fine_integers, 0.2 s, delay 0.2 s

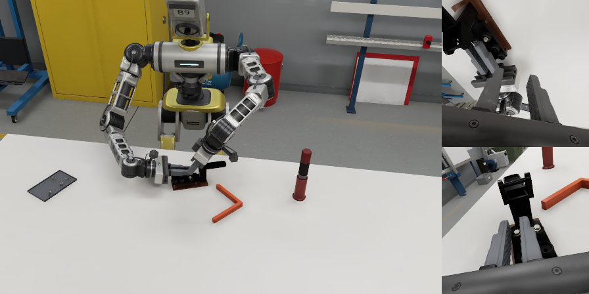R 460 16 51, -18 97 -17, 98 18 0, 13. L 560 50 148, -19 -46 -87, 93 -37 0, 32. Base. Camera 1684 150 1055, -81 -1 -59, -3 100 2
46017,1640,5119,-11867,-14207,-10020,1317,55964,4987,14781,23072,15573,-6170,3183,0,0,0

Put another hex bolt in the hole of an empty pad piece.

46123,304,6362,-12418,-13913,-9405,1317,55964,4988,14781,23068,15570,-6171,3183,-1,4,3
